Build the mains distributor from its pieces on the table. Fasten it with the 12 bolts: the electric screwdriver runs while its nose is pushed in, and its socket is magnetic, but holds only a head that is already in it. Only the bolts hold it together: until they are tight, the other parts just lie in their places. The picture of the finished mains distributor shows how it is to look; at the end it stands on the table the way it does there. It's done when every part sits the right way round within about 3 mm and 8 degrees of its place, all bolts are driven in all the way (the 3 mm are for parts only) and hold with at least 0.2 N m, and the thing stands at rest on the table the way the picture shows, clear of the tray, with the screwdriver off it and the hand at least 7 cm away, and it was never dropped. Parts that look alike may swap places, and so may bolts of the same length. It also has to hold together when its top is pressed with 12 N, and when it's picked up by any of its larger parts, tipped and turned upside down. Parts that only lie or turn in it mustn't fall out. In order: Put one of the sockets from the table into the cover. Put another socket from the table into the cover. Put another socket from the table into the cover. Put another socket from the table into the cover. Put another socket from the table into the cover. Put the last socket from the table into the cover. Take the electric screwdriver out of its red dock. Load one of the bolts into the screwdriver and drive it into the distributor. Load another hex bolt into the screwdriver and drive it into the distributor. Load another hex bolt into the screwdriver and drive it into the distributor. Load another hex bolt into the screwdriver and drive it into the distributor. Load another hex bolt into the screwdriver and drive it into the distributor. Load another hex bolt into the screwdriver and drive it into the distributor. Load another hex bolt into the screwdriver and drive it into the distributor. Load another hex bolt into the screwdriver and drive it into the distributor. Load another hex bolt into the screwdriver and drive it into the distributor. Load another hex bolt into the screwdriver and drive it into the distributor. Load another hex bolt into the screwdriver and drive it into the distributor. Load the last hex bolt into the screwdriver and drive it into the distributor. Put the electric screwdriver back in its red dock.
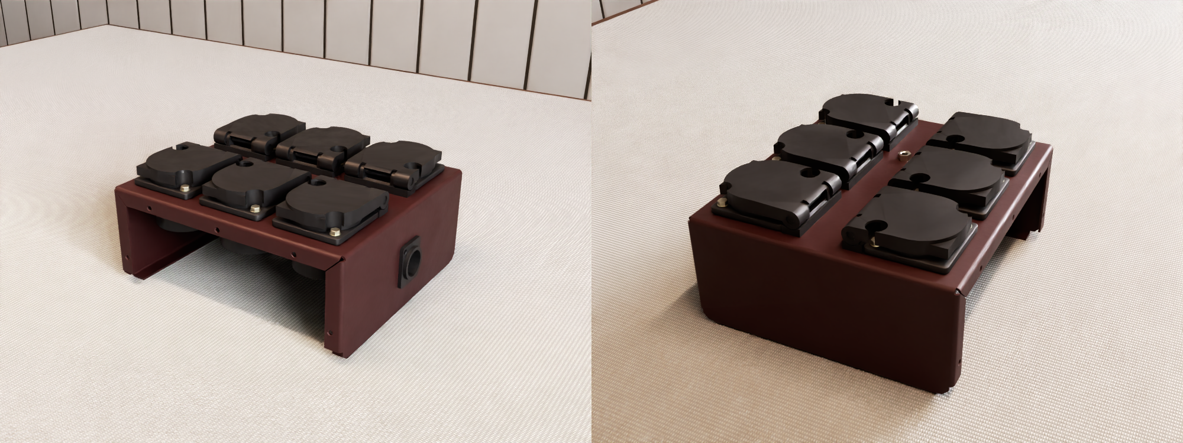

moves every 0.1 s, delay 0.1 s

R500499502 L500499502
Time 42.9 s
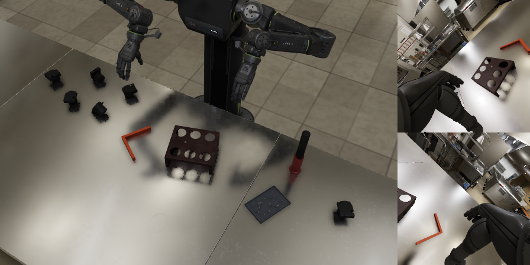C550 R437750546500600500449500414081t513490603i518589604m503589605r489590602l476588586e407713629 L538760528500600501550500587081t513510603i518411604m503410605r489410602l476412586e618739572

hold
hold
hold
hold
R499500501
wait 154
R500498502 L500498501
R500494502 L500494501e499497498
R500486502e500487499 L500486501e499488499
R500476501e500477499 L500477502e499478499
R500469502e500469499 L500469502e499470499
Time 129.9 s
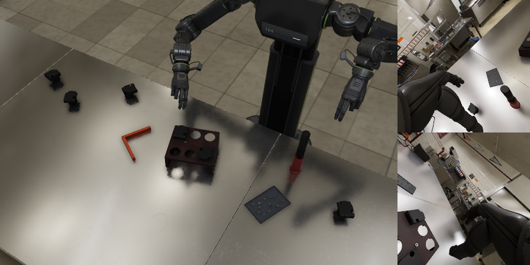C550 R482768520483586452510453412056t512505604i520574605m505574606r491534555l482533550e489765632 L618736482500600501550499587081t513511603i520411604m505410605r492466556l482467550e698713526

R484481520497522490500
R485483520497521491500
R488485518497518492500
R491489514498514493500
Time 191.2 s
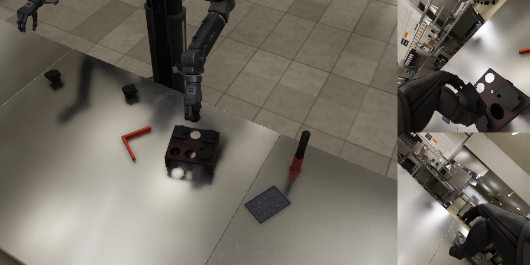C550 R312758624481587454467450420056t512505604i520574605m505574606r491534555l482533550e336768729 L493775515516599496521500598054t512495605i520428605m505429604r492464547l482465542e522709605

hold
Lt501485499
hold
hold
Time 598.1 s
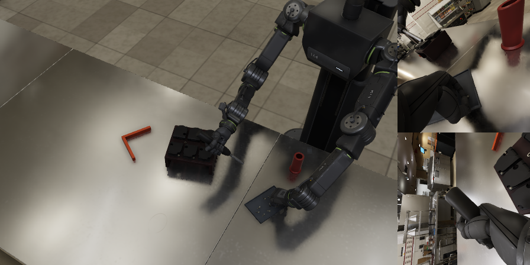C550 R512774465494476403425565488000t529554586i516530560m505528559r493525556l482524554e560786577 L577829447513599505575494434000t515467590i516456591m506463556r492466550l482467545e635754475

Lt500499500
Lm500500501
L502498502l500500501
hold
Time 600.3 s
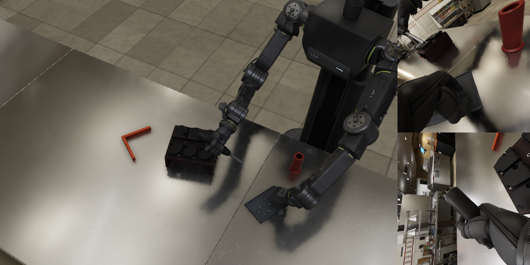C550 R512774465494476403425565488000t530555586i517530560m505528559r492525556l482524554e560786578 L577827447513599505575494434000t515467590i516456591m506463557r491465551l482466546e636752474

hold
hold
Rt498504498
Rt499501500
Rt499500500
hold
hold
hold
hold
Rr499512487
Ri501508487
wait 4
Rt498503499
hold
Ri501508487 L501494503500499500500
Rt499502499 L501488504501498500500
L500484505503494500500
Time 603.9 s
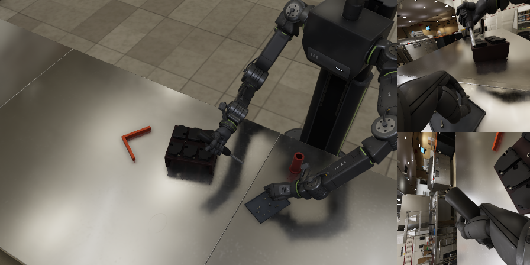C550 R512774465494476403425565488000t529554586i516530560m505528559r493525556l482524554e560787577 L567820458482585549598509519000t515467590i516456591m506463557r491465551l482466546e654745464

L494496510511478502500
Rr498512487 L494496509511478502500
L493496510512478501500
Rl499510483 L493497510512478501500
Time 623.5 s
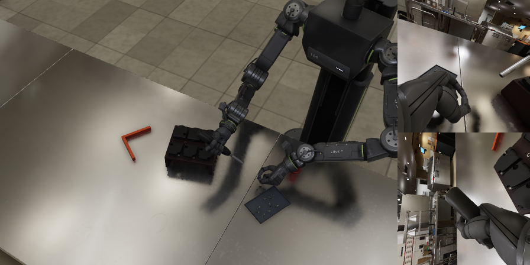C550 R512774465494476403425565488000t529554586i516530560m505528559r493525556l482524554e560786577 L556816470427556539533480592000t515466590i516457591m506463557r491465551l482466546e666761466

R499481504500500501500
R492474513501500506500r498512487
R484472523502500513500
R475476534504500519500
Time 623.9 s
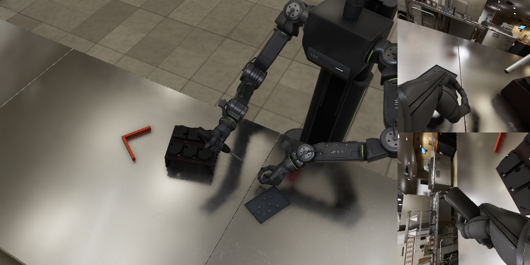C550 R511769466494476403424564489000t529554586i516530560m505528559r493525556l482524554e558786578 L556816470427556539533480592000t515466590i516457591m506463557r491465551l482466546e666761466

R470480540504499522500
R468484542505499524500
R467485542504500524500t498506496
R467486541504500525500
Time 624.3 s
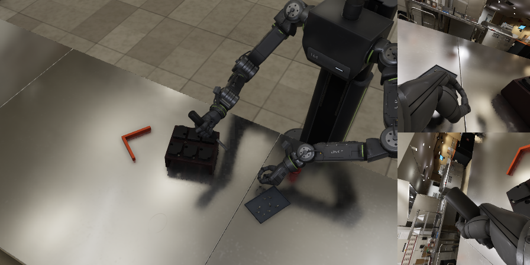C550 R502763478500480402411545491000t529554586i516530560m505528559r492525556l482524554e550784589 L556816470427556539533480592000t515466590i516457591m506463557r491465551l482466546e666761466

R467486541504500525500t497506495
R468486541505500525500
R468485541505500524500r499512487
R470485539504500523500
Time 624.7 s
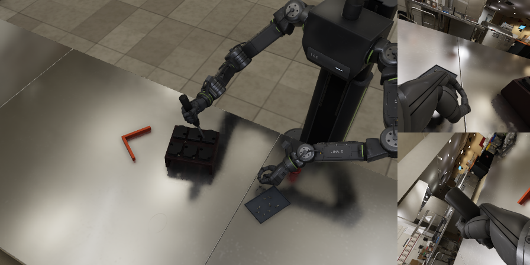C550 R491758491505485401402518492000t529555585i516530560m505528559r492525556l482524554e543780602 L556816470427556539533480592000t515466590i516457591m506463557r491465551l482466546e666761466

R471486536504500521500
R477490529503500517500
R483493521503500513500t498505497
R491496512m499509489
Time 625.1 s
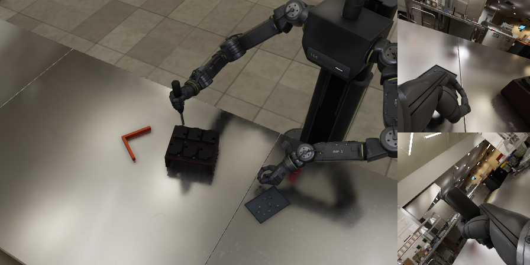C550 R481754504508491401400493493000t529555585i516530560m505528559r493525556l482524554e538775612 L556816470427556539533480592000t515466590i516457591m506463557r491465551l482466546e666761466

R497497506501500504500
hold
Rt498505497
Rm500509489
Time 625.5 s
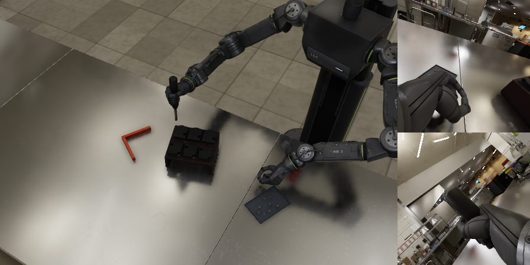C550 R478754507509493401401487492000t529555585i516530560m504528559r493525556l482524554e537773614 L556816470427556539533480592000t515466590i516457591m506463557r491465551l482466546e666761466

hold
hold
Rt498505498
Ri502507487
hold
hold
Rt499502498
Rt500501499
hold
Rm500509489
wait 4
L501497501
L502489501
L502478500499501499500
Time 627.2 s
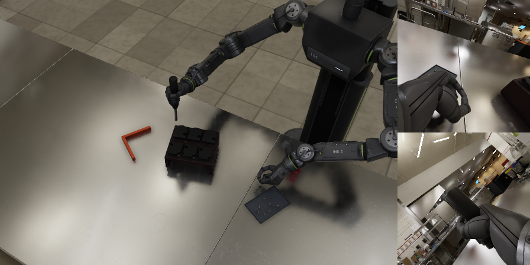C550 R478754507509493401401487492000t530553587i517530560m505528559r493525556l482524554e537774614 L556816470427556539533480592000t515466590i516457591m506463557r491465551l482466546e666761466

L502468498496504496500
Ri501508487 L502465497492507493500
L502472496488511489500t500499500i500499500m500500501r500500501l500500501
L503482496486513487500t500502500i499496500m500501503r500500502l501501502
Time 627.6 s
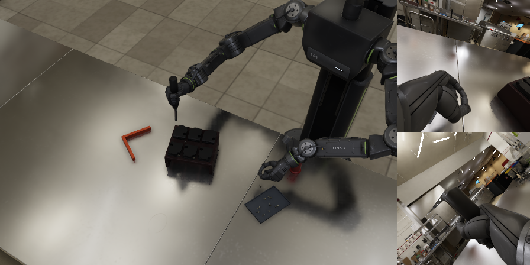C550 R478754507509493401401487492000t530553587i517530560m505528559r493525556l482524554e537774614 L556808470430560539535482592000t515466590i516457591m506463557r491465551l482466546e666754464

L503489495485514486500t500503501i499495501m499500504r500499503l500501502e484461494
L503492495485514486500i499495501m499500504r500500502
Rt498503498 L503493495484515486500t500502500m500500502r500500502l500500501
L503495496485515486500t500502500m500500501l500500501
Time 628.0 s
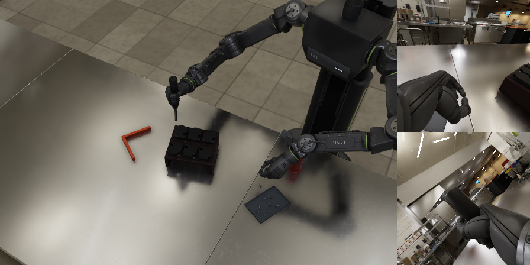C550 R478754507509493401401487492000t530553587i517530560m505528559r493525556l482524554e537774614 L557804468446576537547491588000t514469591i515453592m505463561r491465554l482467548e662742461

L503497496485515486500l500500501
Rt498504498 L503499496485514486500r500501501e479472504
L503501496484514486500l501500501
L503504497484514486500
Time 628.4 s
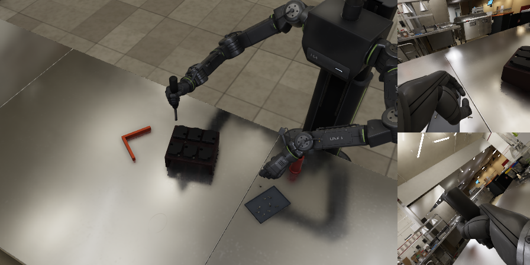C550 R478754507509493401401487492000t530553586i517530560m505528559r493525556l482524554e537774614 L559803466465589530561497579000t514470591i515451592m505463562r491466555l482467549e656732462

L504506496484514486500
Rt498504497 L504510497485514487500e482495506
L504519497486513488500
Rt498503498 L503532498488511489500e485521505
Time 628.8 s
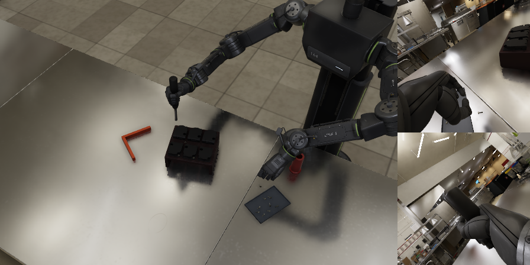C550 R478754507509493401401487492000t529554586i517530560m505528559r493525556l482524554e537773614 L560805465483597517573500569001t514470591i515451592m505463562r491466556l482467550e650726464

Rt499501500 L503544499492508493500
L502549499495504496500
L502543499
L501532500499500500500
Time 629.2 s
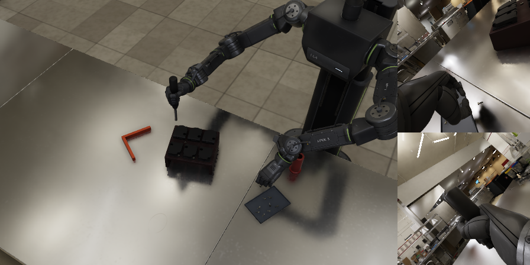C550 R478754507508493401401487492000t529553586i517530560m505528559r493525556l482524554e537774614 L561818464495600508580499561001t514470591i515451592m505463562r491466556l482467550e646734465

Rt499502499 L501518501
hold
hold
R502499500
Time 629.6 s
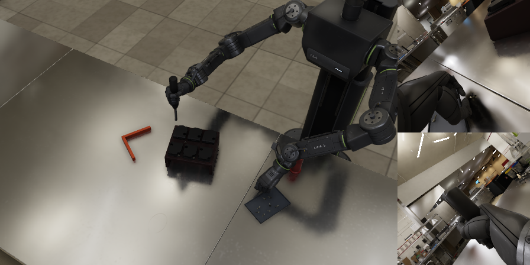C550 R478754507509493401401487492000t530553586i517530560m505528559r493525556l482524554e537774614 L561827463495600507580500560001t514470591i515451592m505463562r491466556l482467550e644741466

Rl500511484
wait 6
Rl499510484
hold
hold
hold
hold
Rr498512487l499510484
Ri501508488
hold
hold
hold
Rt499503499
hold
Rt499503498r499512487
Rt498504498
Rt498504497
hold
Rt498504497
L501499501500501500500
Rt498504498 L500500502500503500500
L499500504500505500500
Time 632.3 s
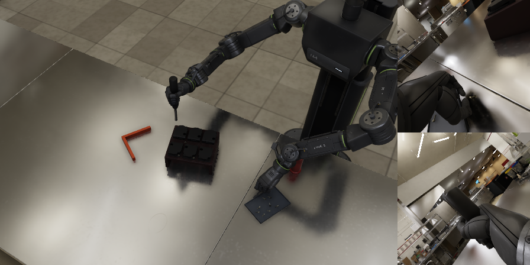C550 R478754507509493401401487492000t529554585i516530560m505528559r493525556l482524554e537774614 L561827464495600507580500560001t514470591i515451592m505463562r491466556l482467550e644741466

L499500505500507500500
L499500505500507500500
Rt498505497 L499500505500507500500
L499500505500507501500
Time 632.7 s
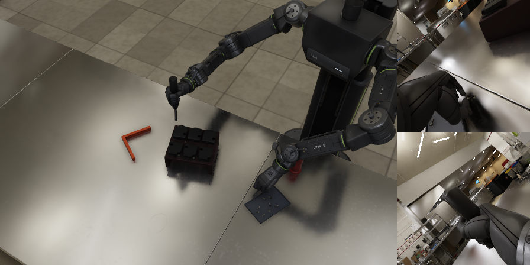C550 R478754507509493401401487492000t529554586i516530560m505528559r493525556l482524554e537774614 L560827465496600508584499555001t514470591i515451592m505463562r491466556l482467550e644741467

L499500504500507501500
L499501504500506500500
L499502504500506500500
Ri502507487 L499504504e498506502
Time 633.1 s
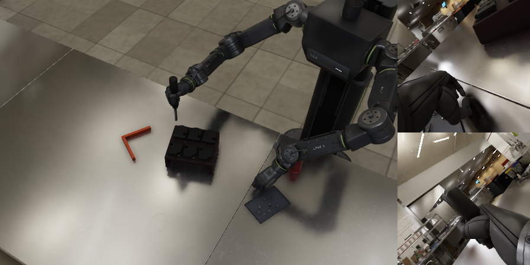C550 R478754507509493401401487492000t529554586i516530560m505528559r493525556l482524554e537774614 L559828466496600508588500548001t514470591i515451592m505463562r491466556l482467550e643740467

L500506502500503500500
Rt499504498 L501506500
Rt500501499 L502505500
Rt500501500 L502503500
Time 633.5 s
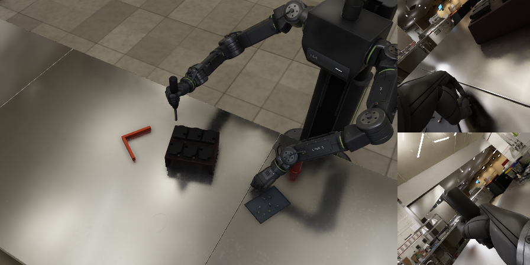C550 R478754507509493401401487492000t529554586i517530560m505528559r493525556l482524554e537774614 L559829467496600508590500545001t514470591i515451592m505463562r491466556l482467550e643742467

L501502501
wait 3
Ri501508487
Li500499500
hold
hold
Rt498502498
